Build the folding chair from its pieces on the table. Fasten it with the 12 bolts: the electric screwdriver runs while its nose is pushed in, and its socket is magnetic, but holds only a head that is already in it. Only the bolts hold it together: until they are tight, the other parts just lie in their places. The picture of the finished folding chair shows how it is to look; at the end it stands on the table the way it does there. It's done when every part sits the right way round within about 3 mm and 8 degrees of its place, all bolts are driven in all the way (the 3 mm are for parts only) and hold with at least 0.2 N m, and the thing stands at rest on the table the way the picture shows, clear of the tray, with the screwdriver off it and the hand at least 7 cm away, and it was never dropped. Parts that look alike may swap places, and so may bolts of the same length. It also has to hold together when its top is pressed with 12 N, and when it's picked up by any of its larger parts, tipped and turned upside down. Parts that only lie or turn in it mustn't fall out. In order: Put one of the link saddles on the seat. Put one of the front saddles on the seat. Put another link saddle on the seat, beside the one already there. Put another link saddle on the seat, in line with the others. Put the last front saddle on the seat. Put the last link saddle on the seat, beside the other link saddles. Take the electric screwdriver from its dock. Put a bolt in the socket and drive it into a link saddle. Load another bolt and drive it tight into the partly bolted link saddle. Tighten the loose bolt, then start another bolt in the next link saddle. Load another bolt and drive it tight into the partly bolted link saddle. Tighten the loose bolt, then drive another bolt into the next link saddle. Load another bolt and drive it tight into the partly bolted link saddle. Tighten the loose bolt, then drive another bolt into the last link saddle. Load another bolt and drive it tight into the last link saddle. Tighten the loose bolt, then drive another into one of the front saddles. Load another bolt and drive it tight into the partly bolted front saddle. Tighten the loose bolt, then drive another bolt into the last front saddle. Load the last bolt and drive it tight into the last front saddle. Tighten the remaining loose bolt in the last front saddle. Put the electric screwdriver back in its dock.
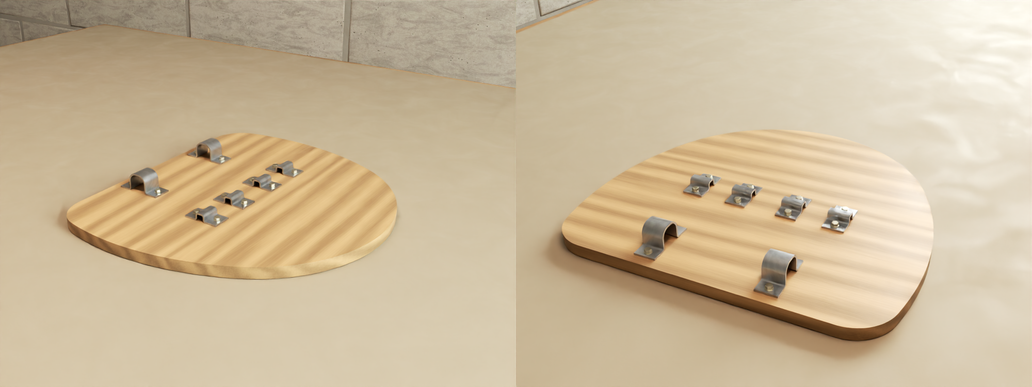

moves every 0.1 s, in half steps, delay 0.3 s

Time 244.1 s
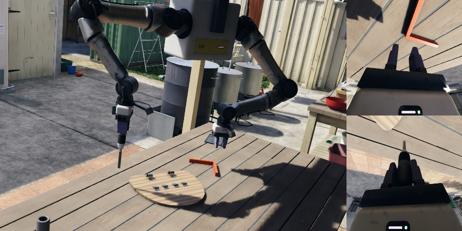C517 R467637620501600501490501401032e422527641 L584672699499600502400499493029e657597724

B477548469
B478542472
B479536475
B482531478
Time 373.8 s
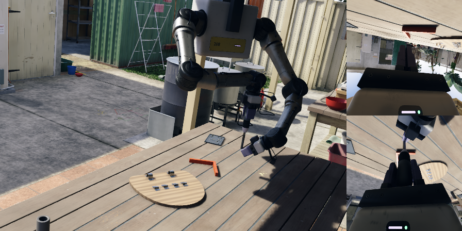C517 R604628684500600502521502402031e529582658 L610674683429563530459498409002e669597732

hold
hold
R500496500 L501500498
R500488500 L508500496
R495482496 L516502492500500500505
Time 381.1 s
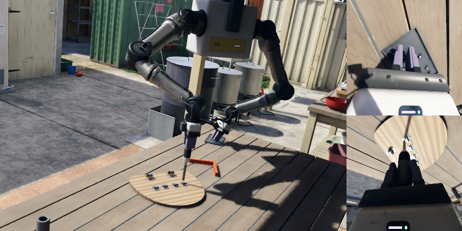C517 R536652632500600502521502402031e472569665 L584693777463590479451501587012e674612794

R500502500 L500504500500500500495
L501504498
R498500499
R500500500 L501502498
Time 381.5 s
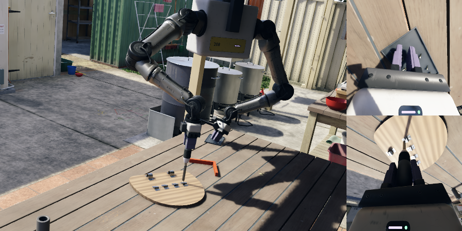C517 R536653632500600502521502402031e472569665 L584693777463590479451501587015e674612794

L500504500
R500500500
R500500500 L499502502500500500497
hold
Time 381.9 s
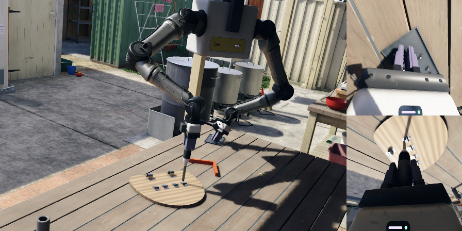C517 R536653632500600502521502402031e472569665 L584694777463590479451501587009e674612794

L500502500500500500497
hold
hold
L500502500500500500504
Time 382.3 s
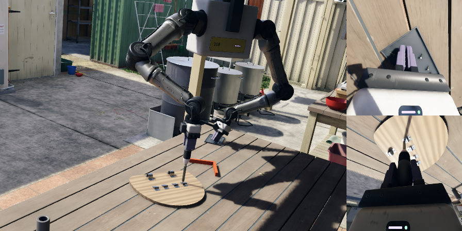C517 R536654632500600502521502402031e472570665 L584694777463590479451501587003e674612794

hold
hold
hold
hold
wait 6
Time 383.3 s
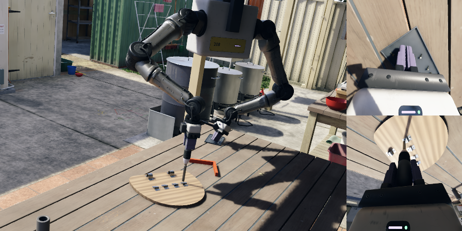C517 R536654632500600502521502402031e472570665 L584694777463590479451501587002e674612794

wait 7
R500500500
R501502498
R501504498
R500506500
R500508500
R500508500
R500510500
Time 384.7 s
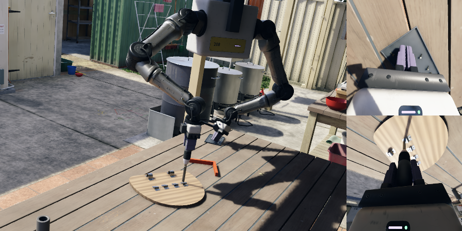C517 R536654632500600502521502402031e473570665 L584694777463590479451501587002e674612794

R499508502
hold
R499508502
hold
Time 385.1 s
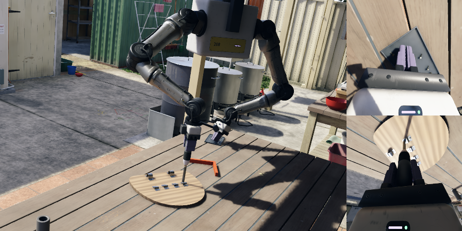C517 R536655632500600502521502402031e473571665 L584694777463590479451501587002e674612794

hold
hold
R499508502
hold
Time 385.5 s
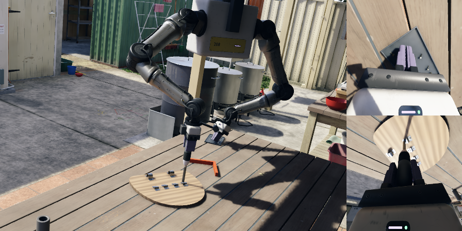C517 R536655632500600502521502402031e473571665 L584694777463590479451501587002e674612794

hold
hold
hold
R499508502
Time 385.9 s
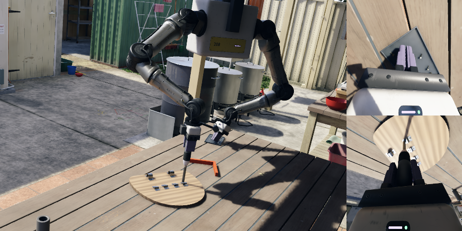C517 R536656632500600502521502402031e473571665 L584694777463590479451501587002e674612794

hold
hold
R500508500
hold
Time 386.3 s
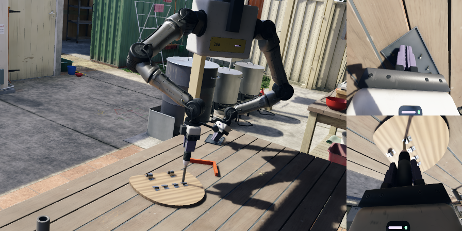C517 R536656632500600502521502402031e473571665 L584694777463590479451501587002e674612794

hold
R499508502
hold
hold
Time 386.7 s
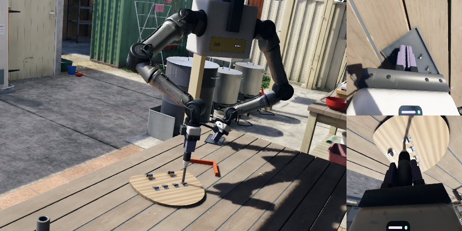C517 R536656632500600502521502402031e474571665 L584694777463590479451501587002e674612794

hold
hold
hold
hold
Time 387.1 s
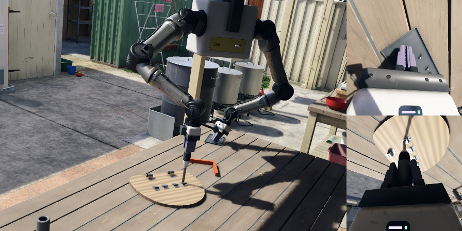C517 R536656632500600502521502402031e474571665 L584694777463590479451501587002e674612794

R499508502
hold
hold
hold
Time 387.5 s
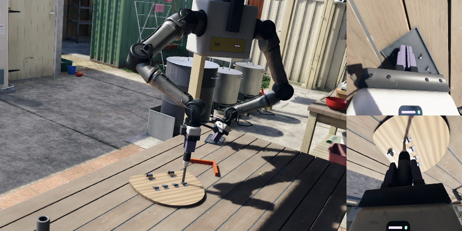C517 R536656632500600502521502402031e473571665 L584694777463590479451501587002e674612794

hold
hold
hold
R499500502
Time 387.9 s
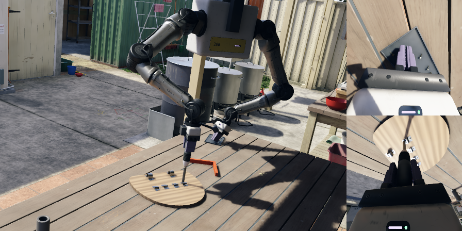C517 R536656632500600502522502402031e473571665 L584694777463590479451501587002e674612794

R500472500 L500500500
R502450497 L500494500
R507456485 L498486499
R510482477 L500478497
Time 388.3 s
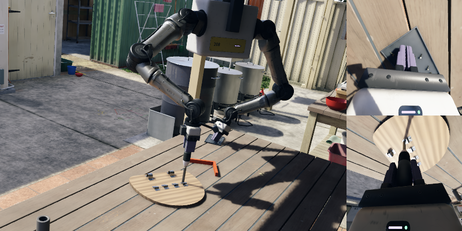C517 R536655632500600502521502402031e473570665 L584694777463590479451501587002e674612794

R514506475 L500474500
R515516477 L502474501
R509518484 L500480500
R500516493 L500486500
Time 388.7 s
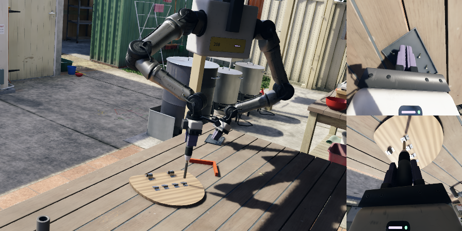C517 R537649629500600502521502402031e474569663 L584690777463590479451501587002e676611794

hold
R499502502
hold
hold
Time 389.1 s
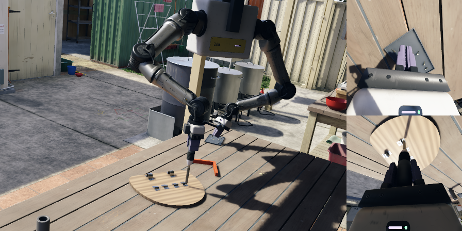C517 R539653626500600502521502402031e476571663 L584686777463590479451501587002e677610794

L498500499
hold
hold
hold
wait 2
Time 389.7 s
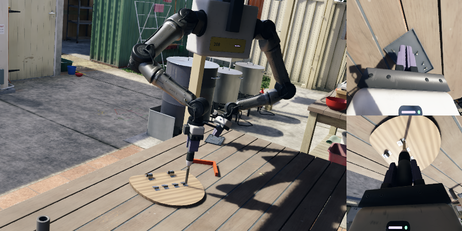C517 R539653627500600502521502402031e476571663 L584686777463590479451501587002e677610794

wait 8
R500502500
R500504500
R500506500
R500504500
R500504500
R500508500
R500510500
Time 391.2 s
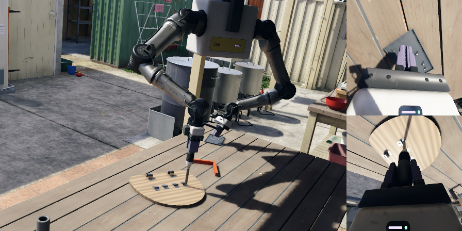C517 R539654627500600502521502402031e477571663 L584686777463590479451501587002e677610794

R500512500
R500512503
R502512504
hold
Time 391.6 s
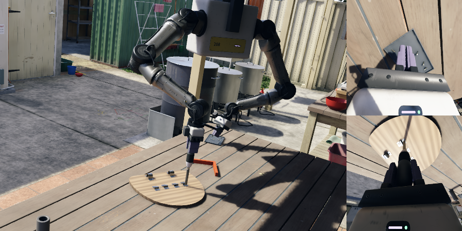C517 R539655626499600502521502402031e477572663 L584687777463590479451501587002e677610794

R503512502
hold
hold
hold
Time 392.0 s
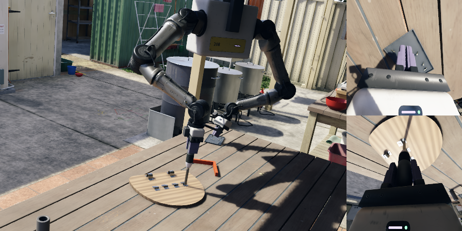C517 R539655626499600503521503402031e478572663 L584687777463590479451501587002e677610794

hold
hold
hold
R499508502
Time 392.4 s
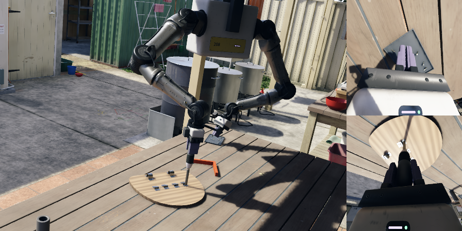C517 R539656627500600502521502402031e478572663 L584687777463590479451501587002e677610794

hold
hold
R500508500
hold
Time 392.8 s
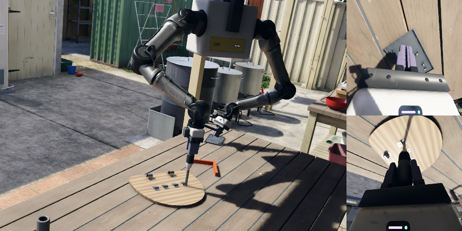C517 R539656627500600502521502402031e478572663 L584687777463590479451501587002e677610794

hold
R499508502
hold
hold
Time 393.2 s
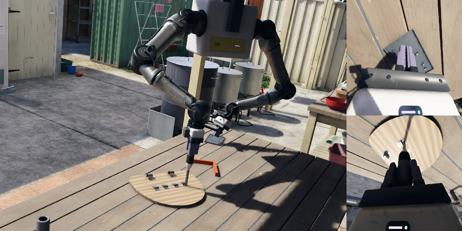C517 R539656626500600502521503402031e478572663 L584687777463590479451501587002e677610794

R499508502
hold
hold
hold
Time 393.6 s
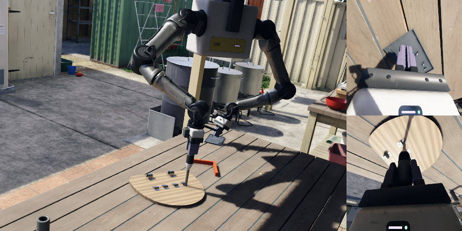C517 R539656627500600502521502402031e478572663 L584686777463590479451501587002e677610794

hold
hold
R500504500
R502474501
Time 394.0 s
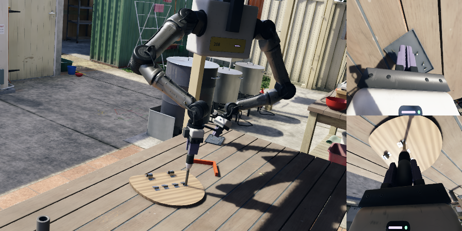C517 R539656627500600502521502402031e478572663 L584686777463590479451501587002e677610794

R502440501e482468494
R501436498
R498452496
R500478500
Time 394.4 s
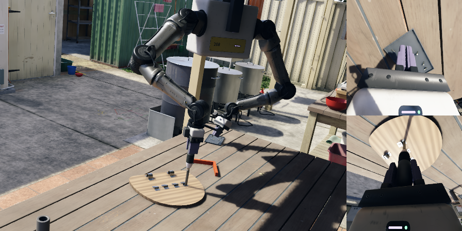C517 R539653627500600502521502402031e476569663 L584687777463590479451501587002e677610794

R499492502
hold
hold
hold
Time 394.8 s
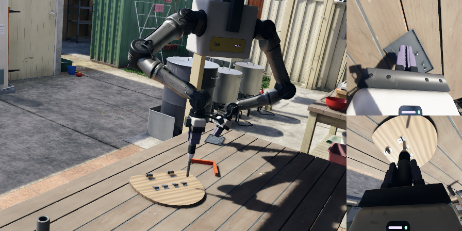C517 R539645627500600502521502402031e474566662 L584686777463590479451501587002e677610794

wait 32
R502498501 L501500498
R510496507500502500500 L506498489501496498500
R520492520500504500500 L515496477504492498500
R538486536500508500500 L528494453508486493500
R555480553500512500500 L540492435513478490500
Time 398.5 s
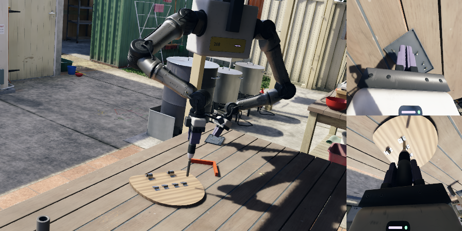C517 R540644627500600502520502402031e474567662 L585686776463591479450500587002e677610794

R569476565500516500500 L548490418517470488500
R572474573500516500500 L555490409519466489500e518490461
R576474576500516500500 L557494405520464487500
R576474576500516500500e551518486 L559500407521460489500
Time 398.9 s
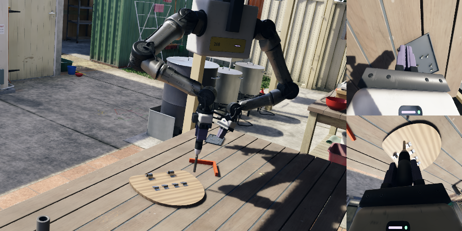C517 R550641638500600501512501401031e478569661 L592685763472594482437497578002e680609787

R576472576500516500500 L555502406521456489500
R576470576501516498500 L553504405523456490500
R574470577501516498500 L551504408524452491500
R571472575500516500500 L551502408526448492500
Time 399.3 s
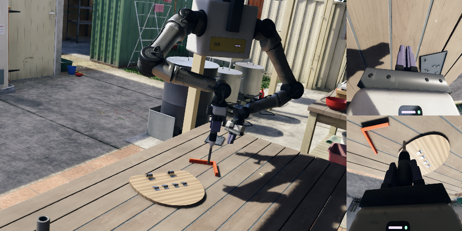C517 R567635654500600501500501400031e489573659 L604685742485598490417492555002e682607778

R571474575502516501500 L544500410528444493500
R571474575502516501500 L538498411530442497500
R573474576500518500500e589522505 L527498415530440500500e472508454
R575474580500516497500 L522498419530438503500
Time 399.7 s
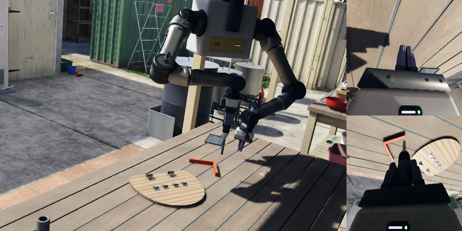C517 R582630671500600501488501401031e504580658 L615686722491599505402490518002e680607766

R572474578501516498500 L509498426532438507500
R568478572500514500500 L498496430533440510500
R554482554500512500500 L487492437533442513500
R535486537e549496505 L481490443532442517500
